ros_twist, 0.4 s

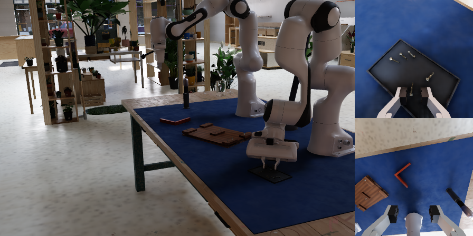R 591 -454 330, 0 0 -100, -17 -99 0, 50. L 409 470 21, 44 54 -72, 77 -63 0, 21. Camera 1180 1678 610, -30 -92 -26, -95 32 -3

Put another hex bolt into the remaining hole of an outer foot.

right_twist: {linear: {x: 0.000, y: 0.000, z: 0.000}, angular: {x: 0.00, y: 0.00, z: 0.00}}
right_gripper: {position: 0.050}
left_twist: {linear: {x: -0.001, y: 0.001, z: -0.007}, angular: {x: 0.00, y: 0.00, z: 0.00}}
left_gripper: {position: 0.021}
